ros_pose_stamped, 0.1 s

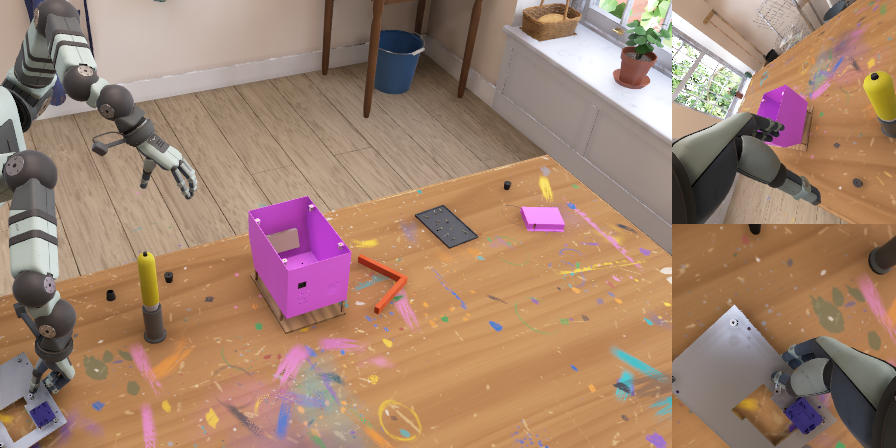R 407 -401 30, -51 -52 -69, 37 59 -72, 0, tips 14 39 102, 21 50 104, 6 47 105, -9 36 47. L 538 -34 279, 0 0 -100, -100 0 0, 81, tips 13 10 103, 18 -89 104, 3 -89 105, -11 -90 102. Base. Camera 1102 -1177 1218, -14 76 -63, 97 23 7
right_pose: {position: {x: 0.4073, y: -0.4013, z: 0.0298}, orientation: {x: -0.286, y: -0.873, z: 0.353, w: 0.176}}
right_gripper: {position: 0.0000}
right_thumb: {thumb_x: 0.0140, thumb_y: 0.0390, thumb_z: 0.1023}
right_index: {index_x: 0.0208, index_y: 0.0500, index_z: 0.1041}
right_middle: {middle_x: 0.0055, middle_y: 0.0475, middle_z: 0.1046}
right_ring: {ring_x: -0.0087, ring_y: 0.0364, ring_z: 0.0468}
left_pose: {position: {x: 0.5376, y: -0.0342, z: 0.2794}, orientation: {x: -0.706, y: 0.708, z: 0.001, w: 0.000}}
left_gripper: {position: 0.0806}
left_thumb: {thumb_x: 0.0126, thumb_y: 0.0103, thumb_z: 0.1033}
left_index: {index_x: 0.0178, index_y: -0.0890, index_z: 0.1043}
left_middle: {middle_x: 0.0034, middle_y: -0.0895, middle_z: 0.1053}
left_ring: {ring_x: -0.0106, ring_y: -0.0901, ring_z: 0.1021}
base: {forward: 0.0000, left: 0.0000, turn_left: 0.000}

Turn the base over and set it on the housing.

right_pose: {position: {x: 0.4064, y: -0.4004, z: 0.0325}, orientation: {x: -0.285, y: -0.879, z: 0.345, w: 0.166}}
right_gripper: {position: 0.0001}
right_thumb: {thumb_x: 0.0150, thumb_y: 0.0640, thumb_z: 0.0873}
right_index: {index_x: 0.0167, index_y: 0.0347, index_z: 0.0975}
right_middle: {middle_x: 0.0037, middle_y: 0.0296, middle_z: 0.0927}
right_ring: {ring_x: -0.0087, ring_y: 0.0364, ring_z: 0.0467}
left_pose: {position: {x: 0.5374, y: -0.0341, z: 0.2796}, orientation: {x: -0.706, y: 0.708, z: 0.001, w: 0.000}}
base: {forward: 0.0000, left: -0.0001, turn_left: 0.000}
